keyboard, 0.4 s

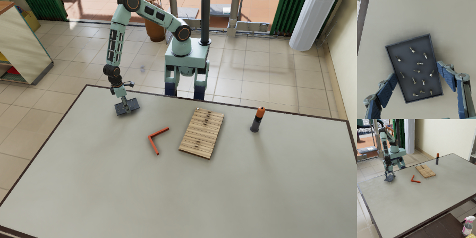R -412 988 877, 0 100 0, 38 0 -93, 95. Base. Camera 1025, -6 80 60, 100 8 0

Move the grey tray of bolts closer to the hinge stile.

> x15 B -1 63 0.1
